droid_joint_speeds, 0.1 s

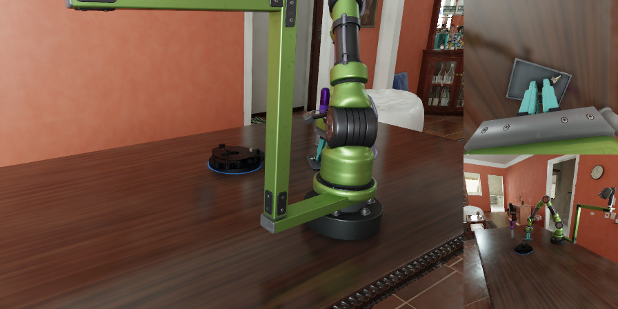R joints 33 26 -14 124 23 36 13, 278 -228 779, 17 7 -98, 98 -9 17, 13. Camera -494 604 1175, 80 -51 -33, -54 -84 0

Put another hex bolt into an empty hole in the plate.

[-0.11, -0.14, -0.09, -0.03, -0.18, 0.17, 0.12, 1.00]
